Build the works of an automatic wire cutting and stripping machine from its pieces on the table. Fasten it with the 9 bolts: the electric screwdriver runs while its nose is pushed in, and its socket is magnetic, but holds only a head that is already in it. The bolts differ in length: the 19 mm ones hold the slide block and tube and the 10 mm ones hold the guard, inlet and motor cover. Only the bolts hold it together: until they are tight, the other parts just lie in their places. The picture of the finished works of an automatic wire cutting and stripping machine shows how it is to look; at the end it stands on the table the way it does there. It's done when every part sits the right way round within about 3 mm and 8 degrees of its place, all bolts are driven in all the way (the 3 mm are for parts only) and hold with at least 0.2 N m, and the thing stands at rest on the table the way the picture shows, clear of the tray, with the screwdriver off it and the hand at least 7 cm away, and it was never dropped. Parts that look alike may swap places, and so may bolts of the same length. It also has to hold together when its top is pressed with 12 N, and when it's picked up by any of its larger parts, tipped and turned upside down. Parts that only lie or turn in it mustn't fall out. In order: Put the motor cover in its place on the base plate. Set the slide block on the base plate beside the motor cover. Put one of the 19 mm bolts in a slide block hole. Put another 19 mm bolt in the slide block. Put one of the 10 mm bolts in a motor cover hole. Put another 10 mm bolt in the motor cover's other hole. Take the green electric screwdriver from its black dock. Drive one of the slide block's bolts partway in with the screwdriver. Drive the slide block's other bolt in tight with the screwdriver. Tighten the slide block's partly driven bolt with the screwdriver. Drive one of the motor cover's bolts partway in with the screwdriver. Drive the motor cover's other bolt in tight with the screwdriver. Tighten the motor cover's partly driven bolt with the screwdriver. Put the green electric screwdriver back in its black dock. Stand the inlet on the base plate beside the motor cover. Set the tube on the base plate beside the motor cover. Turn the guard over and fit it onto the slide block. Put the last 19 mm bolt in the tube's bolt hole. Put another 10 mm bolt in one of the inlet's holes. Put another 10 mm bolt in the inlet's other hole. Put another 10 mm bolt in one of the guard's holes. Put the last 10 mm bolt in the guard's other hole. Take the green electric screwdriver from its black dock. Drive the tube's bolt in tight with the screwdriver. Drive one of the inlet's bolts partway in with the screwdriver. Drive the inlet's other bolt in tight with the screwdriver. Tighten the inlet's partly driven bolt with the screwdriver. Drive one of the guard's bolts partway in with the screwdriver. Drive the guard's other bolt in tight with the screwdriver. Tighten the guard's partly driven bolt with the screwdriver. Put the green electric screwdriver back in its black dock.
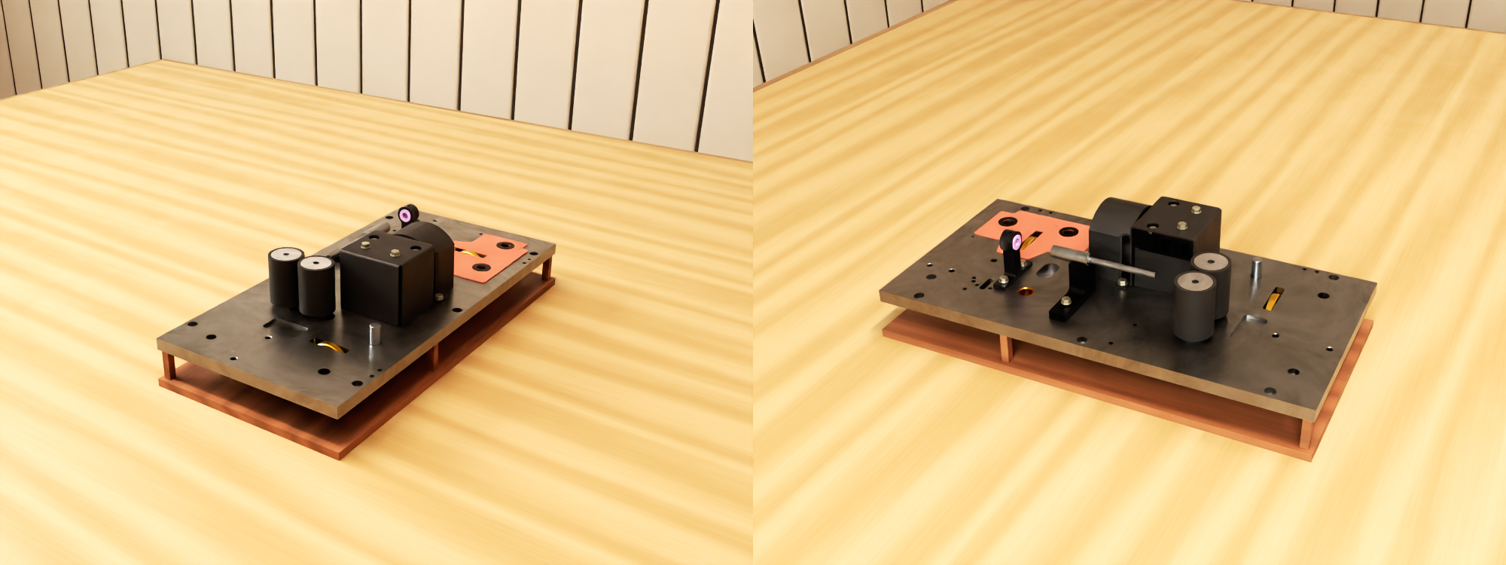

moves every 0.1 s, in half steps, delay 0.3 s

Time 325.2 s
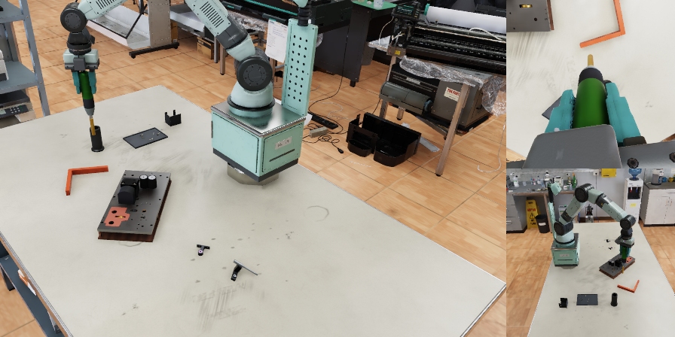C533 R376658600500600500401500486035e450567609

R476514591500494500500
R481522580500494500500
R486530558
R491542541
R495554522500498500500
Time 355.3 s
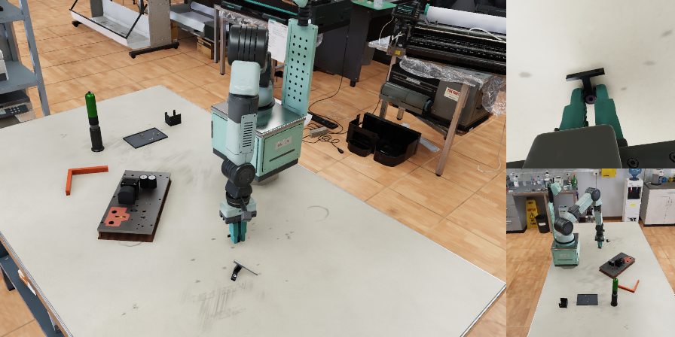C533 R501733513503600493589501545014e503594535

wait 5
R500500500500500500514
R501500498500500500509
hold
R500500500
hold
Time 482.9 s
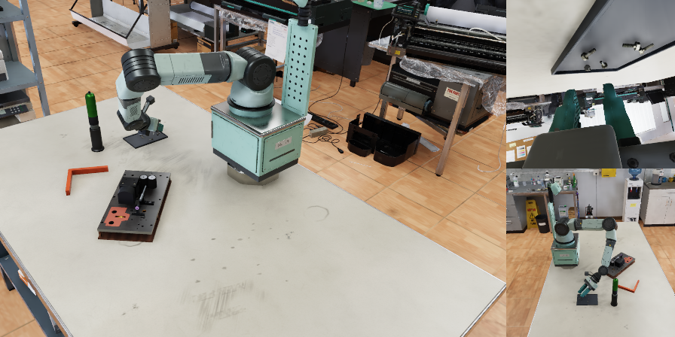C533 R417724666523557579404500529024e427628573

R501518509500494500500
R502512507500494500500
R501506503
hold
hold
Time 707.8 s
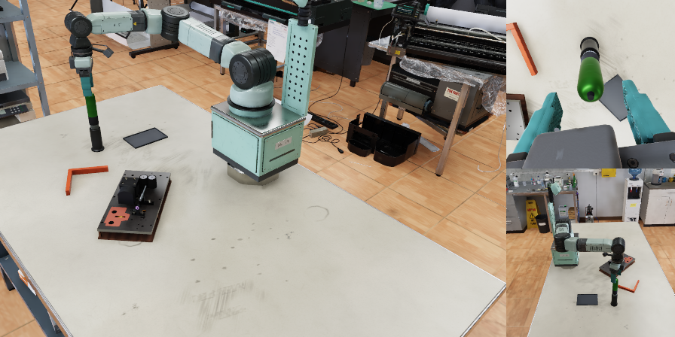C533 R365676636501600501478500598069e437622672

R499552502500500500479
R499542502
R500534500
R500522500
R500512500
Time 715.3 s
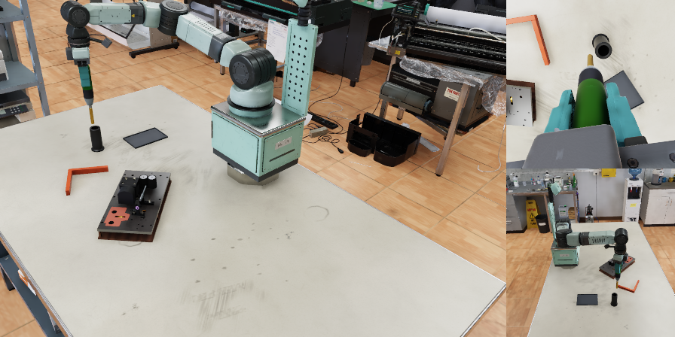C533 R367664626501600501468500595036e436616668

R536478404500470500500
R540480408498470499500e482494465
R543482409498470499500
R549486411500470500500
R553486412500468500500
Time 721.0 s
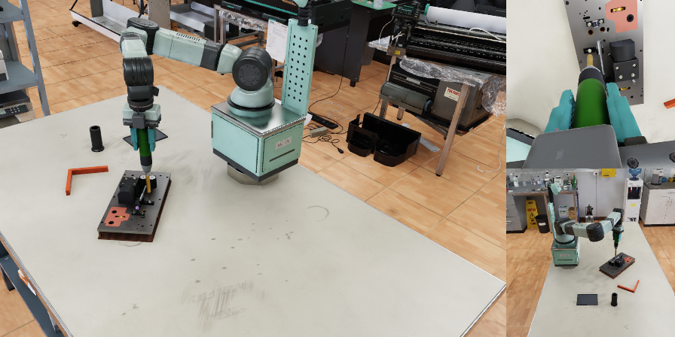C533 R432675542500600501400500503036e418619622

R500508500
R500508500
R498510499
R499508497
R501506498
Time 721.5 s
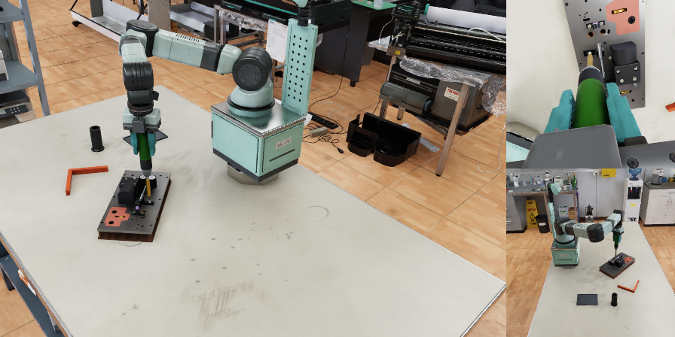C533 R432678541500600501400500503036e418621621

R503506499
R502506501
R500504500
R500502500
R500502500
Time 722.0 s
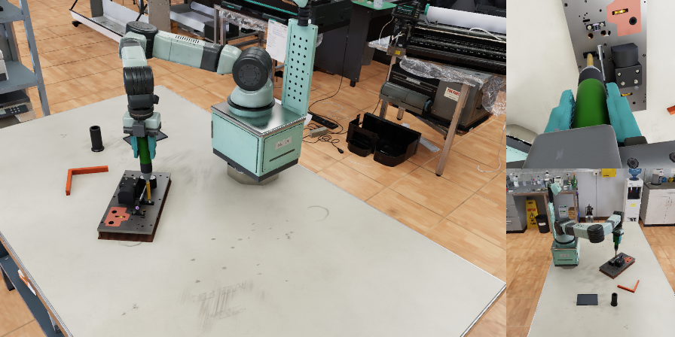C533 R432681541500600501400500503036e418622621

R502502501
R502504501
hold
R501506503
R502506501
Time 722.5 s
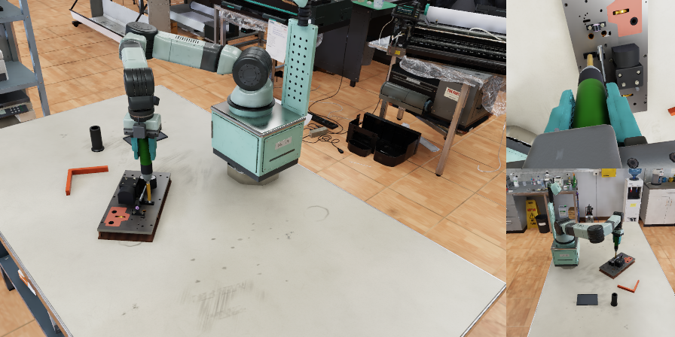C533 R432682541500600501400500503036e417622621

R500506500
hold
hold
R500504500
R500506500
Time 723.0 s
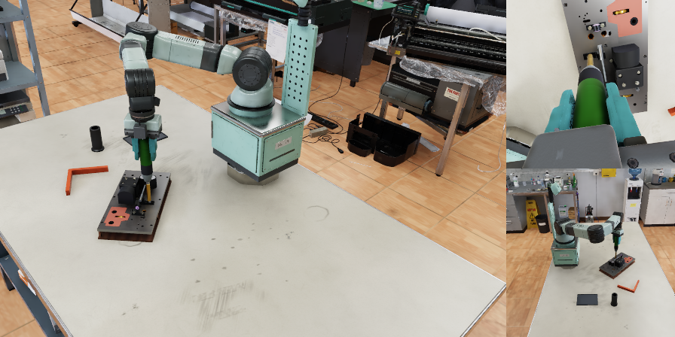C533 R432683541499600500400499503035e417622621

hold
hold
hold
hold
hold
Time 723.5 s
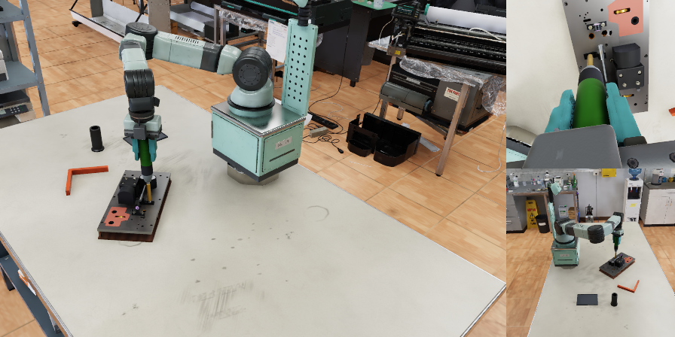C533 R432683541500600501400500503035e417622621

hold
R500506500
hold
hold
R498504499
hold
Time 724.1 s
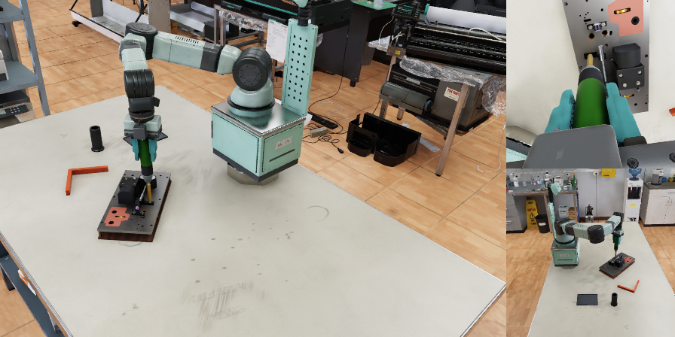C533 R432683541500600501400500503035e417623621

hold
R500506500
hold
hold
hold
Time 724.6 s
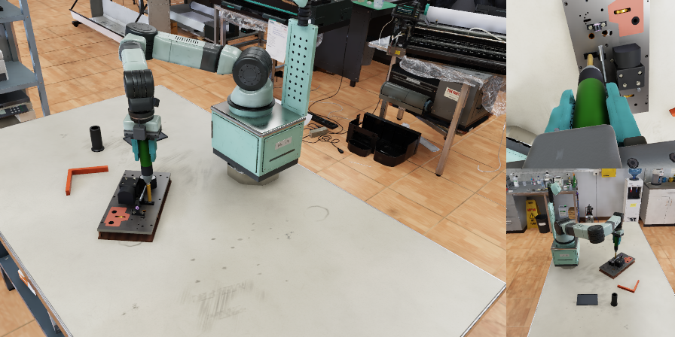C533 R432683541500600501400500503035e417623621

hold
hold
R500506500
hold
hold
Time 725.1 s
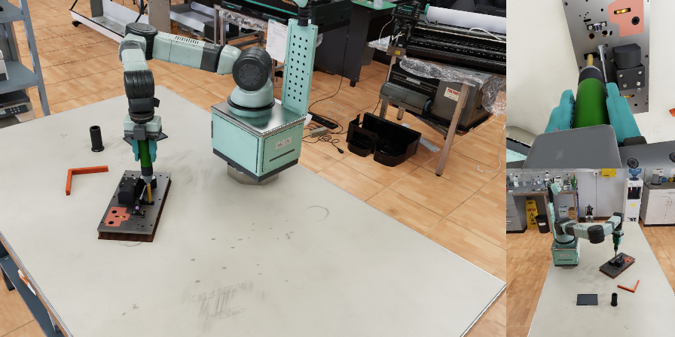C533 R432683541500600501400500503035e417623621

hold
hold
R500506500
hold
hold
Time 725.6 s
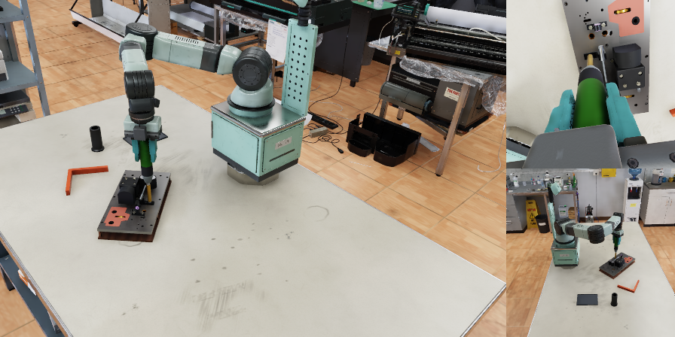C533 R432684541500600501400500503035e417623621

R498506499
hold
hold
hold
hold
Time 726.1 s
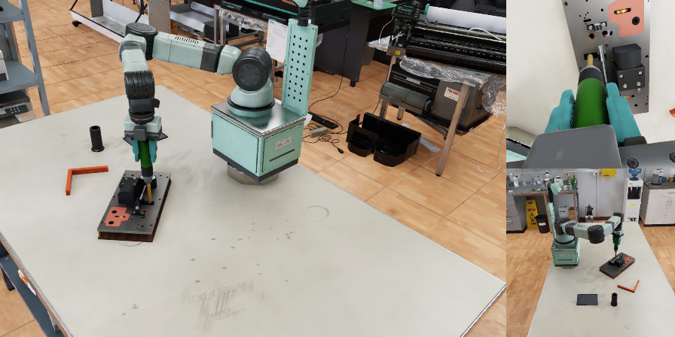C533 R432684541500600501400500503035e417623621

hold
R500506500
hold
hold
hold
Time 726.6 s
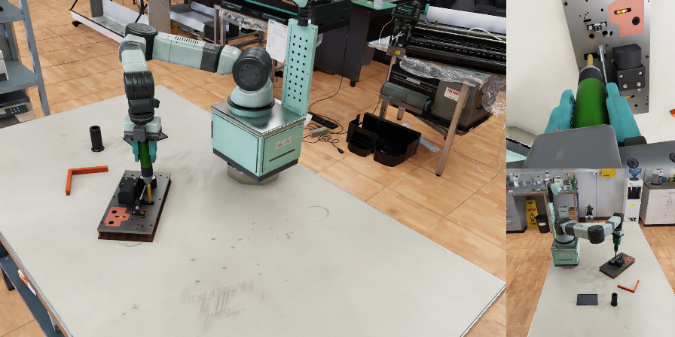C533 R432684541500600501400500503035e417623621

hold
hold
R500506500
hold
hold
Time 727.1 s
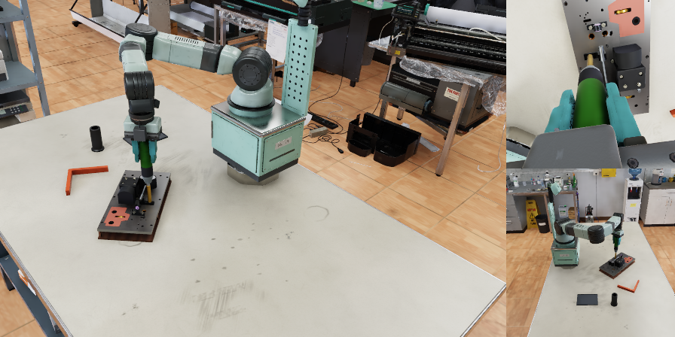C533 R432684541500600501400500503035e417623621

hold
hold
R500506500
hold
hold
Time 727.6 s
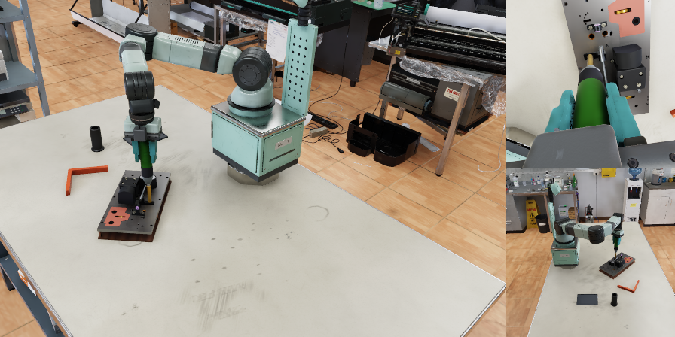C533 R432685541500600501400500503035e417623621

hold
hold
hold
R500506500
hold
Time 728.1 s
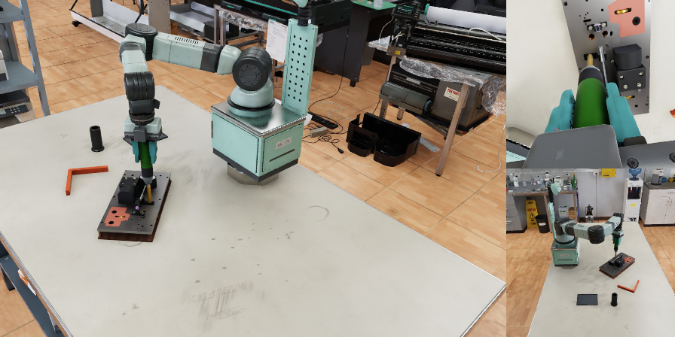C533 R432685541500600501400500503035e417623620

hold
hold
hold
hold
hold
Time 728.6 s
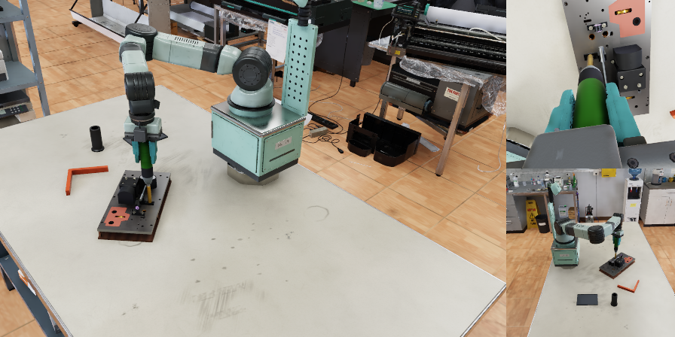C533 R433685541500600501400500503035e417623621

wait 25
R498502499
R498498499
R500486500
R500476500e501494503
R498462493
R496456486
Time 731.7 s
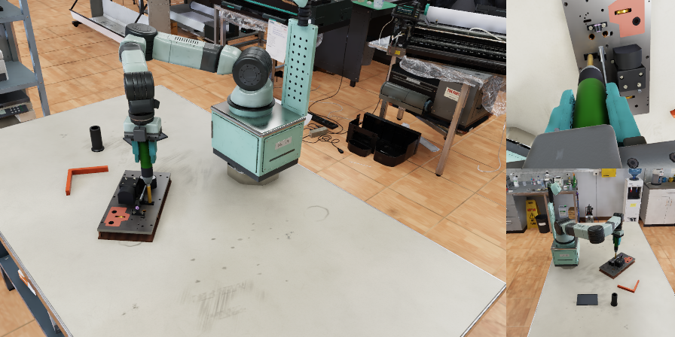C533 R432684541500600501400500503035e417623620

R494462471
R491474455
R492488447
R492500451
R494504467
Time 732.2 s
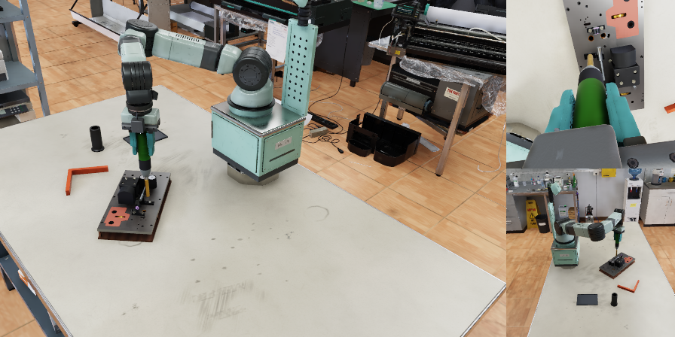C533 R432676538500600501400500503035e418619618

R495504482
R496502492e497510495
R499500497
hold
hold
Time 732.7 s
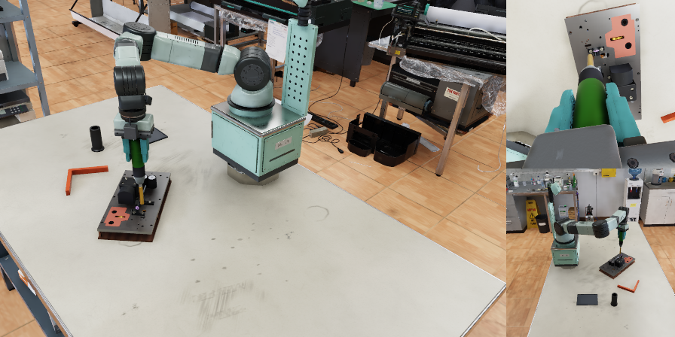C533 R430676528500600501400500503035e418619608

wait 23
R500504500
R500508500
R500510500
R499508502
R499508502
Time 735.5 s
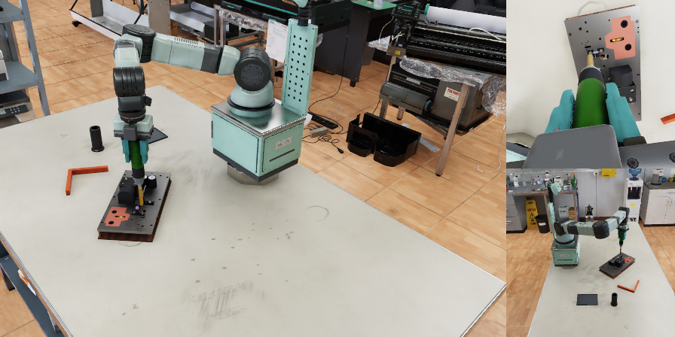C533 R430677527500600501400500503035e418620608

R500508500
R500510500
R502510501
R501510503
R499508502
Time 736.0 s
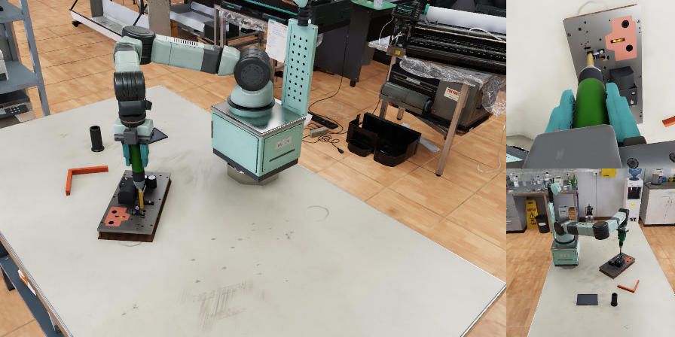C533 R429679527500600501400500503035e418622608

R499508502
R500506500
R498504499
R498504499
R500502500
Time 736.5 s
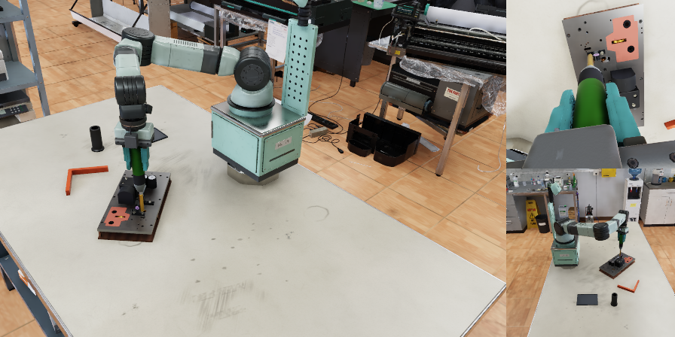C533 R430683528500600501400500503035e417623608

R501502498
R501504498
R499504497
R501502498
R501504498
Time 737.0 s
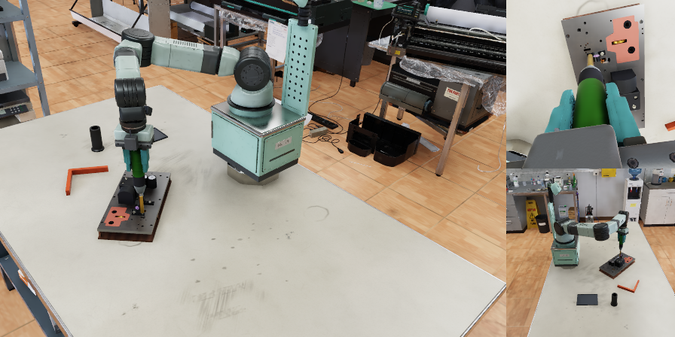C533 R429684528500600501400500503035e417624608

R501504498
hold
R500506500
hold
hold
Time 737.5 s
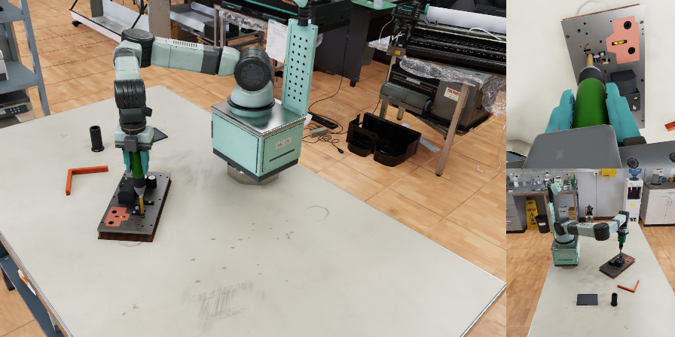C533 R429684527500600501400500503035e417624607

R500504500
hold
hold
R500506500
hold
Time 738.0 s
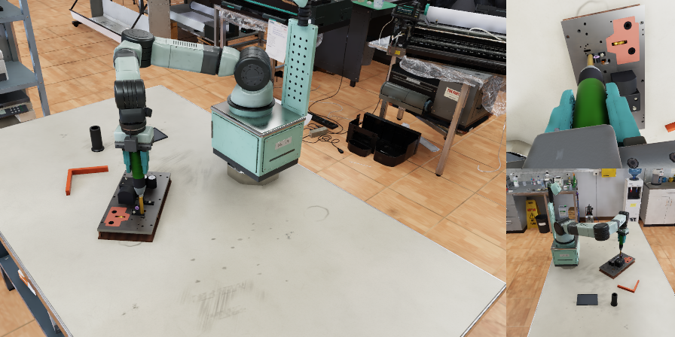C533 R429685527500600501400500503035e417624607

hold
hold
R500506500
hold
hold
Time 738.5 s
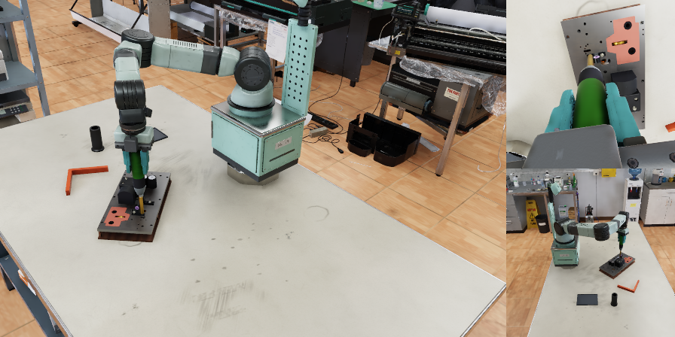C533 R429685527500600501400500503035e417624607

hold
hold
R500506500
hold
hold
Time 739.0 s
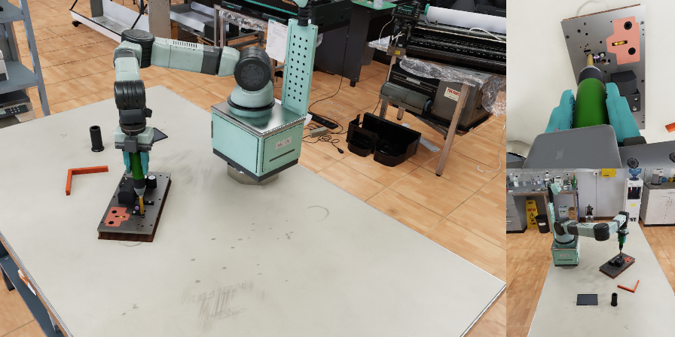C533 R429685527500600501400500503035e417624607

hold
hold
hold
hold
hold
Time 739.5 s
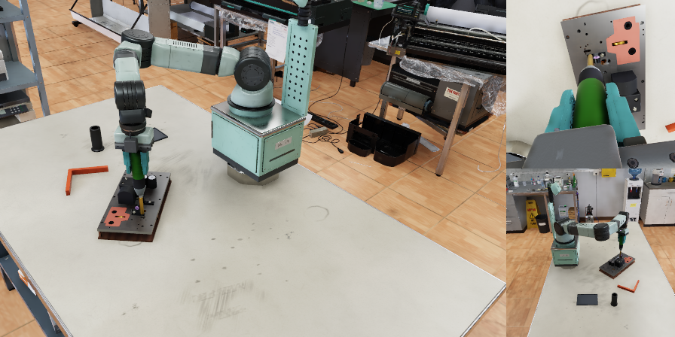C533 R429685527500600501400500503035e417624607

hold
hold
hold
hold
hold
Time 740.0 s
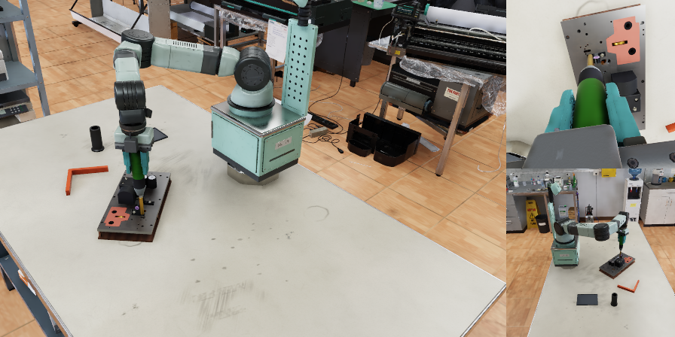C533 R429685527500600501400500503035e417624607

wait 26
R500502500
R500498500
R500486500
R500474500
R496458501e503486503
R487452500
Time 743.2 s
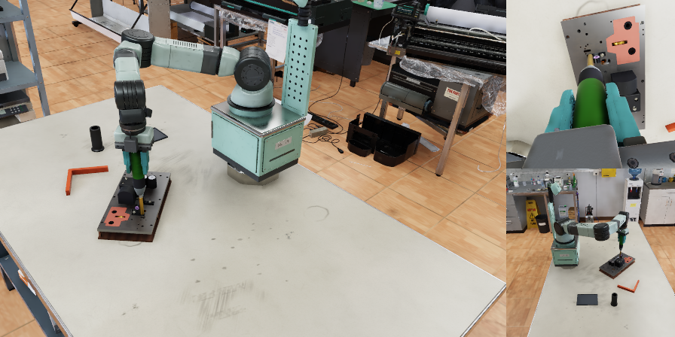C533 R429685527500600501400500503035e417624607

R477462501
R468480501
R472494502
R483500501
R492502500
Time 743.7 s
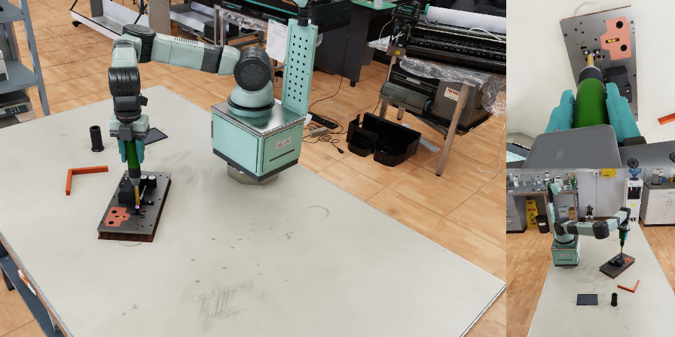C533 R426676527500600501400500503035e418620608

hold
hold
R500498500
hold
hold
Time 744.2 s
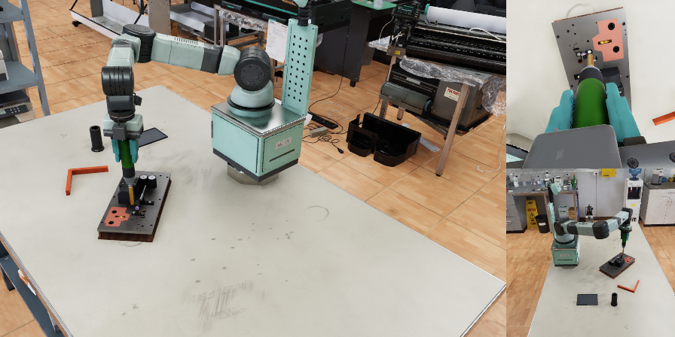C533 R423676527500600501400500503035e418620608

hold
hold
hold
hold
hold
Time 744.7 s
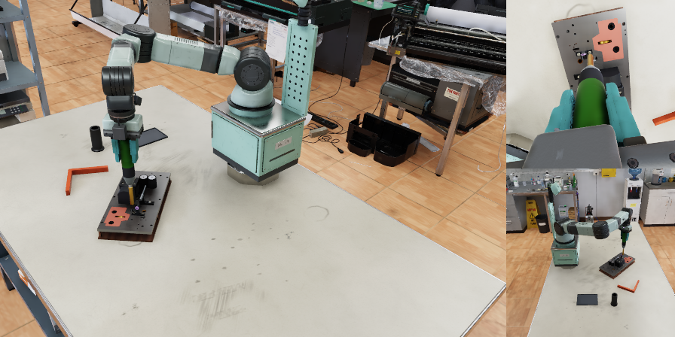C533 R423676527500600501400500503035e418620608

hold
hold
hold
hold
hold
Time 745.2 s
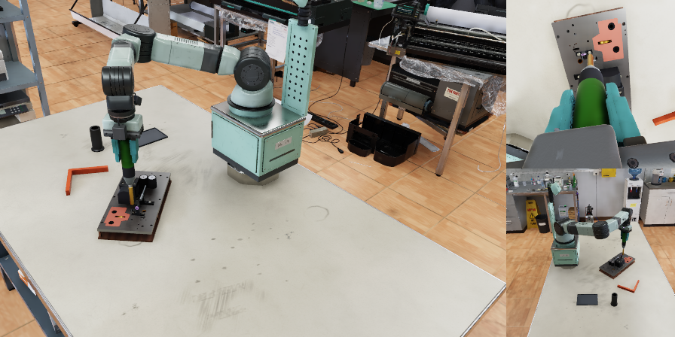C533 R423676527500600501400500503035e418620608

hold
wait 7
R500500500
R500504500
R500508500
R500510500
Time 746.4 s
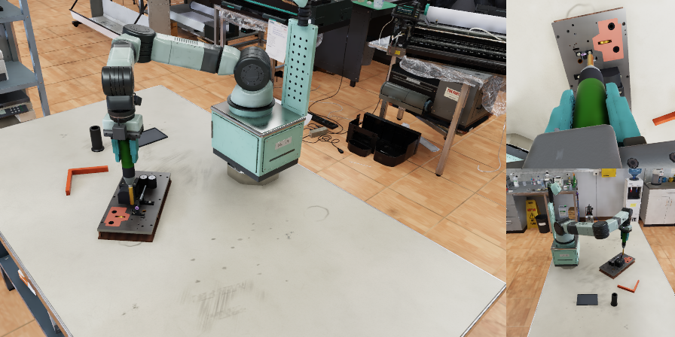C533 R423676527500600501400500503035e418620608

R500510500
R500508500
R500508500
R500510500
R502510501
